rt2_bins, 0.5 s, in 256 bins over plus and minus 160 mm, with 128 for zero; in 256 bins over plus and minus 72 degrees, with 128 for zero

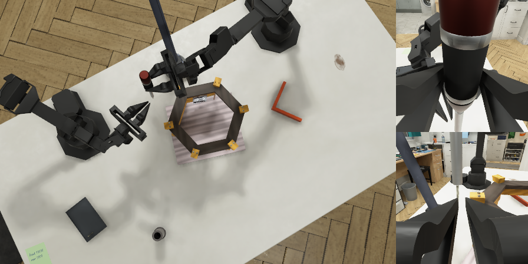R 162 -186 265, -31 94 -16, 95 32 5, 7. L 145 -154 390, -17 -94 -30, -98 18 -1, 30. Camera 515 -192 1414, -16 10 -98, 50 87 0

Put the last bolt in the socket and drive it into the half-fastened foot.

0 180 97 101 118 70 139 210 128 128 128 128 128 128 157
